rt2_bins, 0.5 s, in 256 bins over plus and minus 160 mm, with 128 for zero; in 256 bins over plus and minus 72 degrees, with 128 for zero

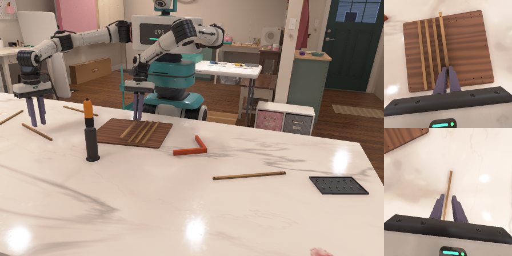R 574 -357 58, 0 0 -100, 94 -35 0, 25. L 330 -33 45, 34 6 -94, 16 -99 0, 8. Base. Camera 1454 561 495, -89 -26 -37, -30 95 4

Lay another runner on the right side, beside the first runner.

0 128 128 128 128 128 128 206 127 129 119 128 127 127 255 128 128 128
